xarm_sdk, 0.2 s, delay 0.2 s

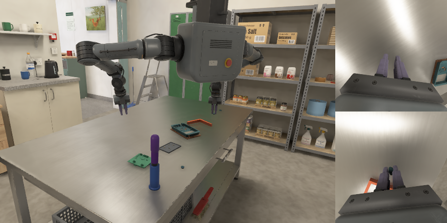R 329 -364 71, -1 -1 -100, -73 -68 1, 14. L 382 341 142, 13 -16 -98, -17 -98 13, 20. Base. Camera -911 729 561, 84 -46 -29, -47 -88 3
right.set_servo_cartesian([328.6, -363.8, 70.8, 179.4, 0.1, -46.9])
right.set_gripper_position(127)
left.set_servo_cartesian([381.9, 341.1, 142.1, 172.3, -8.6, -8.6])
left.set_gripper_position(183)
base.move(0.0, 0.0, 0.0)

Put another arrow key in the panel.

right.set_servo_cartesian([308.2, -269.9, 70.7, 179.4, 0.2, -57.7])
right.set_gripper_position(100)
left.set_servo_cartesian([381.6, 341.1, 142.0, 172.2, -8.6, -8.6])
base.move(0.2, 0.0, 0.0)
